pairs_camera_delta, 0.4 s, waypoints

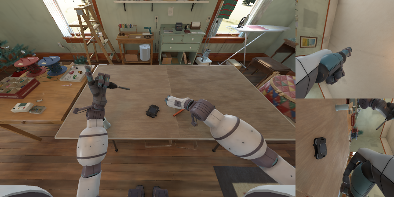R 182 2 712, 15 -26 95, -98 -15 12, 0, tips 25 51 133, 28 66 135, 9 55 83. L -180 -81 425, 64 -23 -73, 4 96 -27, 0, tips 87 -116 98, 31 -50 95, 7 -49 90. Base. Head 0 50. Camera 1492, 0 -64 -77

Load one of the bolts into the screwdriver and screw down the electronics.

R: position x=-79 y=-19 z=-19 rotation rx=+13.8 ry=+0.1 rz=-10.8 thumb thumb_x=+1 thumb_y=+1 thumb_z=+0 index index_x=+0 index_y=-3 index_z=-2 middle middle_x=+0 middle_y=+0 middle_z=+0 | L: position x=+0 y=+0 z=-1 rotation rx=+0.2 ry=-0.1 rz=+0.1 thumb thumb_x=-4 thumb_y=-2 thumb_z=+0 index index_x=+1 index_y=+0 index_z=-4 middle middle_x=+0 middle_y=+0 middle_z=-4 | base forward=+0 left=+0 turn_left=+0.0 | head pan=+0.1 tilt=+0.1
